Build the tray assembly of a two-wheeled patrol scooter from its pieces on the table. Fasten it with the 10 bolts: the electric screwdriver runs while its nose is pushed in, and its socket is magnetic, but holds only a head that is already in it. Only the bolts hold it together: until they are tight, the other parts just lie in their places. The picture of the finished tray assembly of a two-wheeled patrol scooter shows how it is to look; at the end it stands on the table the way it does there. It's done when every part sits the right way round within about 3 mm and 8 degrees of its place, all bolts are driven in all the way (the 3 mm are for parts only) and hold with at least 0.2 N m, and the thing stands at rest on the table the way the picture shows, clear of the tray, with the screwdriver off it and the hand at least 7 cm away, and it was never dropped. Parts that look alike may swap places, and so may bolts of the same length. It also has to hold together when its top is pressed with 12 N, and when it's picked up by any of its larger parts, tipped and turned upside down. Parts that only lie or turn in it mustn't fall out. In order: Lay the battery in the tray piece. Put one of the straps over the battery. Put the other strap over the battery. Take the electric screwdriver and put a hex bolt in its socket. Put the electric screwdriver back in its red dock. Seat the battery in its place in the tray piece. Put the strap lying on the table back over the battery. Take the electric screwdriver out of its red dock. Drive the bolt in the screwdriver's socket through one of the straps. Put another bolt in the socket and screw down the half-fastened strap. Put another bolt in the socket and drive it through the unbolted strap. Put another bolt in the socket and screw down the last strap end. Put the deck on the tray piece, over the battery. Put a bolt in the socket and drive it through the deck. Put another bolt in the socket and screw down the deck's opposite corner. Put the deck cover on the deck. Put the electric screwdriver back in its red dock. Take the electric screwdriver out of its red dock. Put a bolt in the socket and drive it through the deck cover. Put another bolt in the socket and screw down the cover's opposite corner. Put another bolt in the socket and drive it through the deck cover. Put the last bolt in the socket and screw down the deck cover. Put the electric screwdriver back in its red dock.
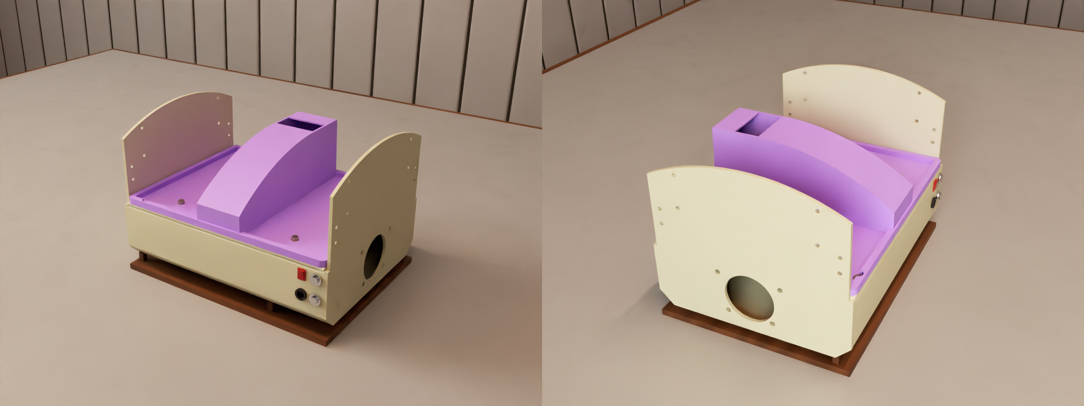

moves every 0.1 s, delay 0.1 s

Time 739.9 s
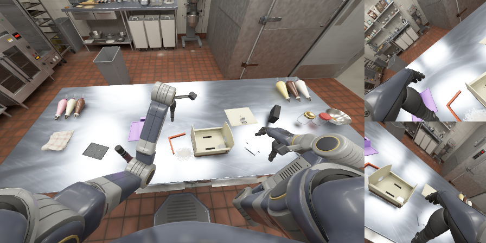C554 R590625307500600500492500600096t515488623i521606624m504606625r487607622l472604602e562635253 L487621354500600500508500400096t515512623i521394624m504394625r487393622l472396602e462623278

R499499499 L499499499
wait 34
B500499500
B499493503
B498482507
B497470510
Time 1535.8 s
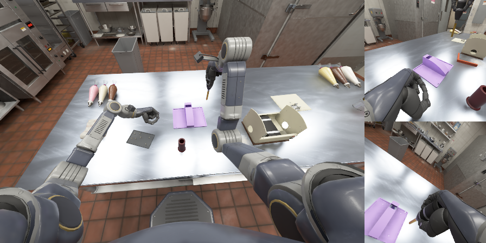C554 R539593375497600507499493600026t515528623i523568625m506571625r490543556l479542551e546608304 L462648353548582468444501417000t518460606i520450607m507457568r490458560l479460554e404610274

R548497501500502500500 L491508492509535508500m500500501r500501501l500500501
R549497499500502500500 L492508492508536506500t500500499i500498500m500500502r500500502l500500502e510478531
R549497496500502499500 L492507492507536504500t500502500i499495501m500501504r500500503l500500503
R548499494500502499500 L492506493507536502500t500503501i499493501m499500506r500499503l500500503
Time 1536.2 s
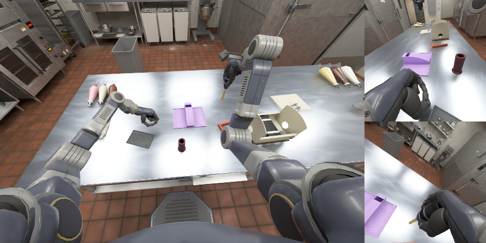C554 R561592376497600506502494600026t515528623i523568625m506571625r490543556l479542551e556606305 L457652349518590461409501459000t518460606i520449607m507457569r490459562l479460556e409601287

R547499492500502500500 L493506492506537501500r500500502
R548498490500502500500 L493506492505537500500r500500502l500500502
R548497488500502499500 L492506493505537499500t499503500i499497500r500501501
R547497486499502499500 L492506493505537499500r500501501l500501501
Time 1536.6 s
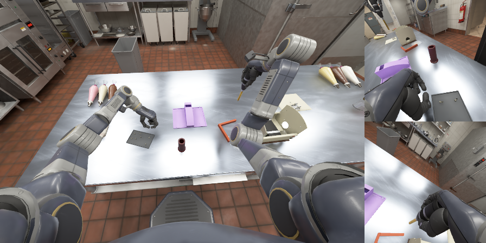C554 R582592372498600506505494600026t515528623i523568625m506571625r490543556l479542551e565605305 L452656347496594466401502515000t518463607i519443608m506457574r490458565l478460559e420594299

R546498486 L492506492504537499500t499505500i499496500r500501501
R546497488500502499500 L491506491504537498500t500504500
R543500489 L491506491504537497500e521492509
R539506486500502500500 L490507490503537496500
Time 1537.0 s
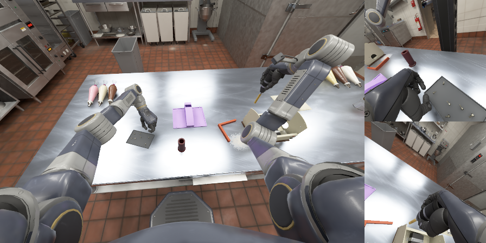C554 R603592367499600505507495600026t515528623i523568625m506571625r490543556l479542551e575603304 L448659344483596479425501566005t517468607i518439608m506457574r490460566l478461560e430589304

R531512483 L489507490502537496500
R520519481 L489508489502537496500
R510523479 L490507491501534496500
R503524479 L492505493500527497500
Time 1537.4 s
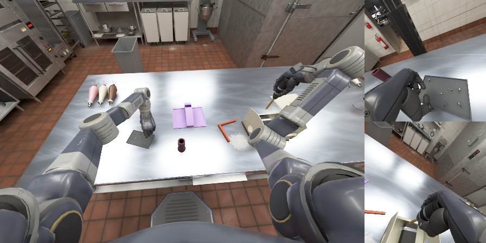C554 R616600360499600505509495600026t515528623i523568625m506571625r490543556l479542551e578608298 L443663341481598493473501596006t517468607i518438608m506457574r490460566l478461560e428591303

R501524480 L495503494500518498500
R501524480 Le498498501
R500524480 L499500498
R501525481
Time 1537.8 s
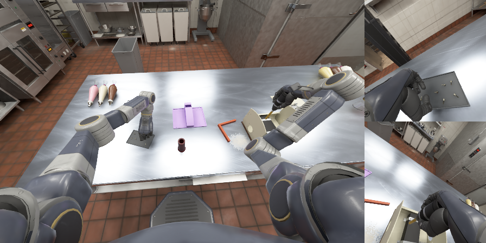C554 R617612352499600505509495599026t515528623i523568625m506571625r490543556l479542551e575617290 L442664340482598497495502600006t517468607i518438608m506457574r490460566l478461560e427591303

R501526481
R502525479
R502522481
R501518485t502529488
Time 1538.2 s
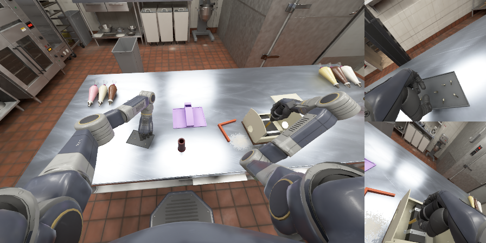C554 R618624343499600505509495599026t515528623i523568625m506571625r490543556l479542551e571624282 L442664340482598497495502600006t517468607i518438608m506457574r490460566l478461560e427591303

R501511490
R500503495
hold
hold
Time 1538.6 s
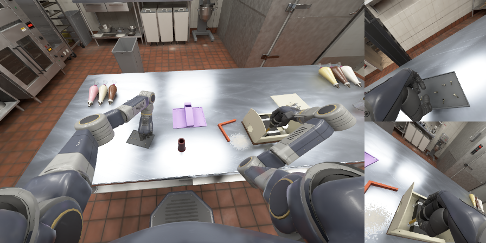C554 R618629340499600505509495599026t515528623i523568625m506571625r490543556l479542551e570626279 L442664340482598497494502600006t517468607i518438608m506457574r490460566l478461560e427591303

R499498499
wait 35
R501501499
R503507499
R504510499
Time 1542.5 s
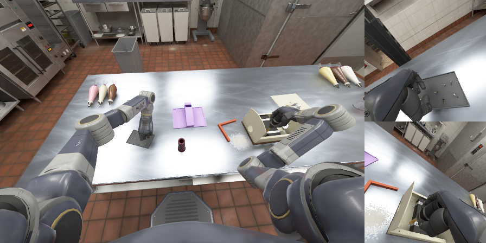C554 R619631340499600505509495600026t515528623i523568625m506571625r490543556l479542551e570626279 L442664340482598497494502600006t517468607i518438608m506457574r490460566l478461560e427591303

R504508499
R502505499
R500502499
R499501499
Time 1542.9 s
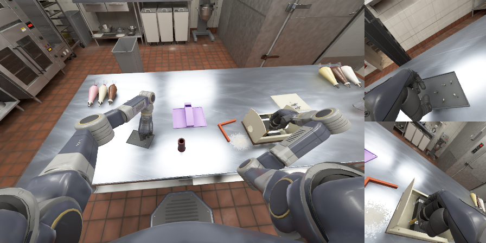C554 R621634340499600505509495599026t515528623i523568625m506571625r490543556l479542551e569627278 L442664340482598497494502600006t517468607i518438608m506457574r490460566l478461560e427591303

R499501499
hold
R499502499
hold
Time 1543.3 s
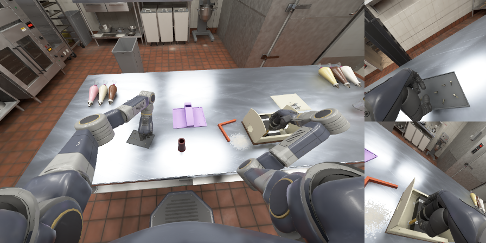C554 R621634340499600505509495599026t515528623i523568625m506571625r490543556l479542551e569627278 L442664341482598497494502600006t517468607i518438608m506457574r490460566l478461560e427591303

Rm500483494
hold
hold
hold
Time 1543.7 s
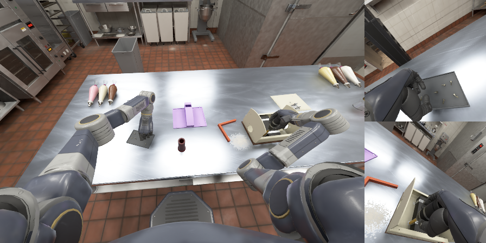C554 R621634341499600505509495599026t515528623i523568625m506571625r490543556l479542551e569627278 L442664341482598497494502600006t517468607i518438608m506457574r490460566l478461560e427591303

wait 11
R499500500
R499500501
R499500502
Ri499488497
R499500500
